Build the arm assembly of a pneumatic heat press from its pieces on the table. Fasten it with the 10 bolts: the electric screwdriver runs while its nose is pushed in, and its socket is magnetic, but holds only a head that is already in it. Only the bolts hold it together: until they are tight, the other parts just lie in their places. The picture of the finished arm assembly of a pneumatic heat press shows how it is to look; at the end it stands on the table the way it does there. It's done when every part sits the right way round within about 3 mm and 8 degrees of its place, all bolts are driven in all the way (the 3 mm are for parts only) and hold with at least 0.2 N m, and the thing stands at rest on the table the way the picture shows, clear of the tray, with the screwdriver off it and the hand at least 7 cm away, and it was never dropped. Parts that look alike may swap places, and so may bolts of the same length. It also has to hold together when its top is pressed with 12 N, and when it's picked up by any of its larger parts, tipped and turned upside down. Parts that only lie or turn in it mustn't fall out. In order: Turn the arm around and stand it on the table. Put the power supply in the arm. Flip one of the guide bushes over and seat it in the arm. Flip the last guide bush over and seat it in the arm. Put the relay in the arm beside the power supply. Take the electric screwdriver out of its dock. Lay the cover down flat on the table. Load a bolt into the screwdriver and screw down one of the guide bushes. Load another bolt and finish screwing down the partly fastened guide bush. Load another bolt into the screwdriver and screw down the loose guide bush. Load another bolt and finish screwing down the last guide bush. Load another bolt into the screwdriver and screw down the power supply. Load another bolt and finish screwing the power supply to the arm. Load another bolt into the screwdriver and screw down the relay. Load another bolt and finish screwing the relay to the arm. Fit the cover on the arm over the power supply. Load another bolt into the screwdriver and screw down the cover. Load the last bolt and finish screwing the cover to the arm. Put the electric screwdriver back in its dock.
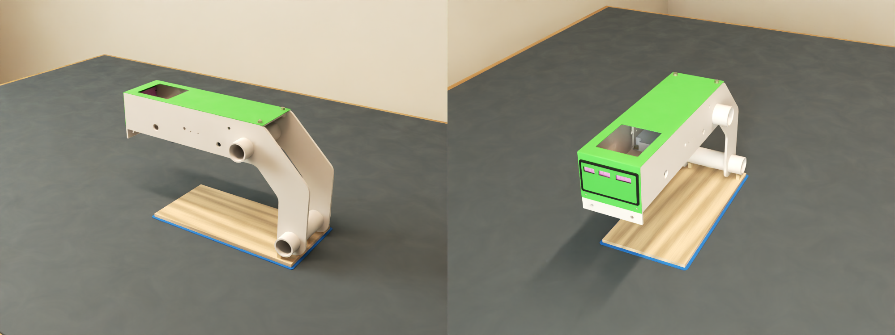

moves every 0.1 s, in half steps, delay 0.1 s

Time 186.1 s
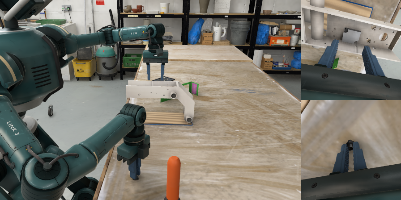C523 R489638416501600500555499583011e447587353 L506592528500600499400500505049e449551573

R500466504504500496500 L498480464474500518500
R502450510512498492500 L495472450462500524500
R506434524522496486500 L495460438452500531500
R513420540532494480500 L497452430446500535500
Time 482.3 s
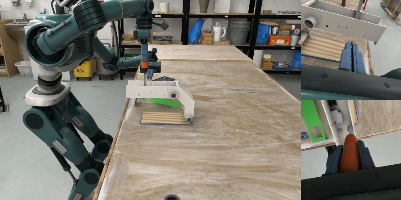C523 R495568517500600499496499400029e455517454 L500601556495525403400499505002e442605651

R498506500
R498506500
hold
R500500498
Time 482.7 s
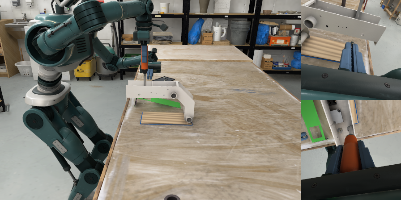C523 R495569517500600499496499400029e455517454 L500601556495525403400499505002e442605651

hold
R500498500
R500498504
hold
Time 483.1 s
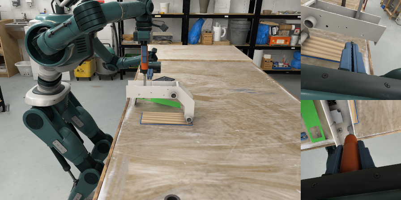C523 R495569517500600499496499400029e455517454 L500601556495525403400499505002e442605651

R498498502
R496498498
hold
R498500498
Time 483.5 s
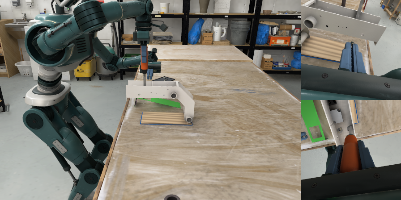C523 R495569517501600499496499400029e455517454 L500601556495525403400499505002e442605651

R500502498
R502502500
hold
hold
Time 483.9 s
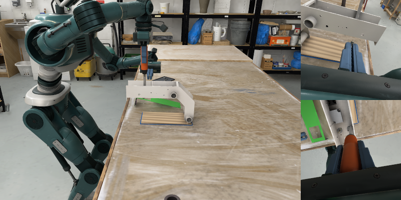C523 R495569517500600499496499400029e455518454 L500601556495525403400499505002e442605651

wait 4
R500500500e498494500
R500502500
R500504500
R500506500
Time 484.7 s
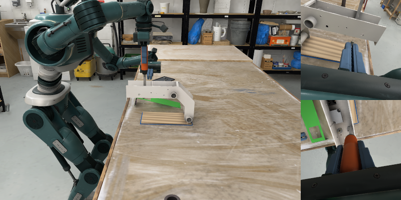C523 R495570517500600499496499400029e455517454 L500601556495525403400499505002e442605650

R500508500
R500510500
R500512500
hold
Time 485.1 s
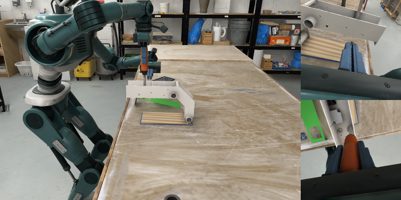C523 R495570517501600499496499400029e455517454 L499601556495525403400499505002e442605650

R500510498
R500510498
R500512500
hold
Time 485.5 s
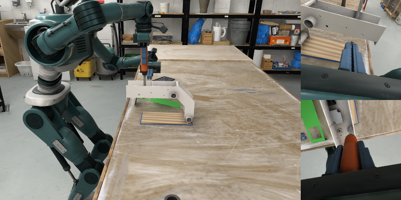C523 R495571517501600499496499400029e455517454 L499601556495525403400499505002e442605650

hold
hold
R500512500
hold
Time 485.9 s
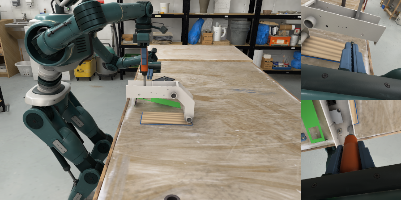C523 R495571517501600499496499400029e455517454 L499601556495525403400499505002e442605650

R502512500
hold
hold
hold
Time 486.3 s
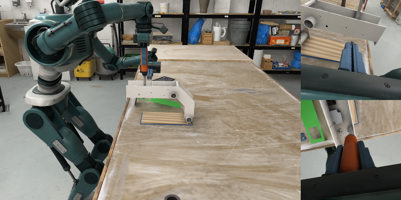C523 R495571517500600499496499400029e455518454 L499601556495525403400499505002e442605650

R500512500
R502512500
hold
hold
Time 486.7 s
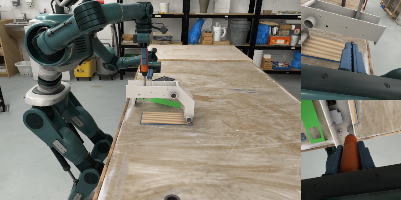C523 R495571517500600499496499400029e456518454 L499601556495525403400499505002e442605650

hold
hold
hold
hold
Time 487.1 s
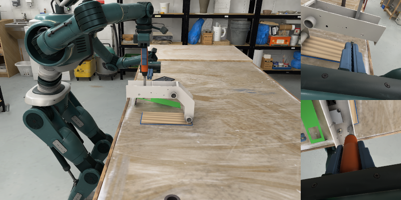C523 R495572517500600499496499400029e456518454 L499601556495525403400499505002e442605650

hold
hold
hold
hold
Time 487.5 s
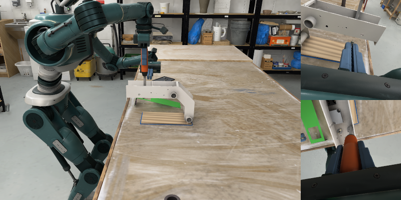C523 R495572517500600499496499400029e456518454 L499601556495525403400499505002e442605650

hold
hold
hold
hold
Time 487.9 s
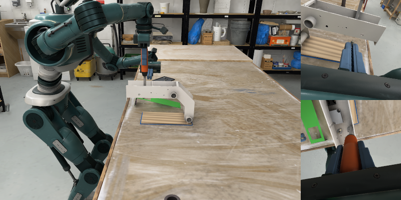C523 R495572517500600499496499400029e456518454 L499601556495525403400499505002e442605650

hold
hold
hold
hold
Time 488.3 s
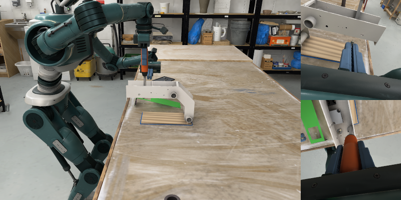C523 R495572517500600499496499400029e456518454 L499601556495525403400499505002e442605650

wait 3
R500508500
R500504500
R500496500
R500484500
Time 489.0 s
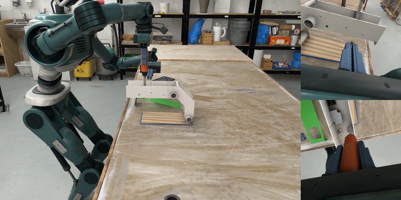C523 R495571517500600499496499400029e455517454 L499601556495525403400499505002e442605650

R500468504
R500442510
R498428518
R502424534500502498500
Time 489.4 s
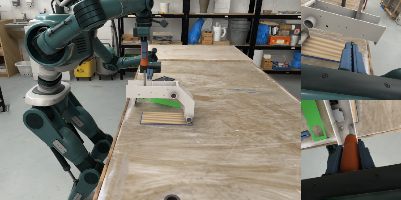C523 R495561519500600499496499400029e455514456 L500601556495525403400499505002e442605650

R505428552
R507440572e517460568
R509456588
R511474600
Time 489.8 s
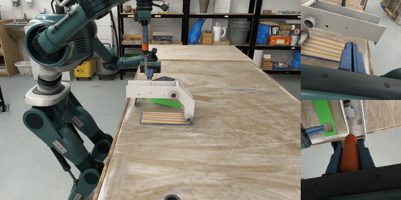C523 R496548533501600499495499400029e459506470 L499601556495525403400499505002e442606650

R511490600
R509510592
R505526576
R503538552502500502500
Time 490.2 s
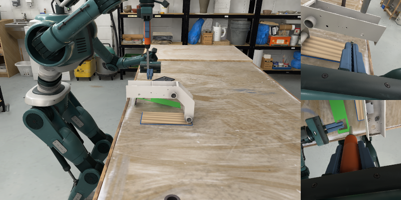C523 R498550553501600499495499400029e464505487 L500601556495525403400499505002e442606651

R502540530
R502528512500500500500
R500516504
hold
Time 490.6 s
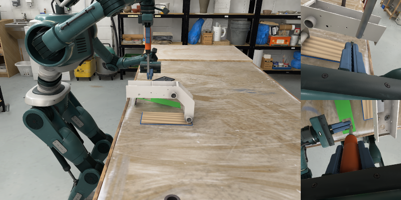C523 R499556557500600499495499400029e466508490 L500601556495525403400499505002e442606650

R500502500
hold
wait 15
R500500498
R504504498
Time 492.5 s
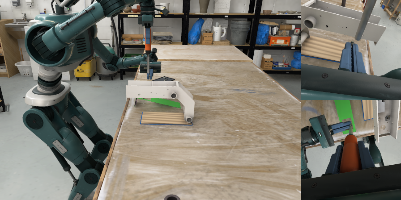C523 R499557557500600499495499400029e467508490 L500601556495525403400499505002e442606650

R508508498
R508512498
R504510498500490500500
R502504500500474500500
